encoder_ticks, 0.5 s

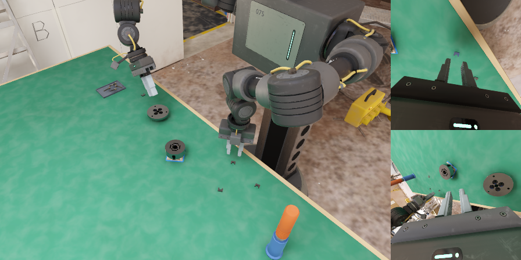R joints 105 52 -111 115 -46 20 -21, 484 -205 180, 1 58 -82, 0 -82 -58, 18. L joints 101 11 -117 128 -63 -6 -120, 372 113 68, 0 0 -100, -61 79 0, 26. Torso joints 678. Base. Camera 885 548 827, -44 -56 -71, -78 62 0
3244,2642,789,3355,1527,2271,1804,18,3194,2179,714,3505,1326,1976,685,26,678,0,0,2048

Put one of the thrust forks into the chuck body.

3244,2643,789,3355,1527,2271,1804,18,3152,2184,691,3477,1328,1937,682,26,678,0,0,2048
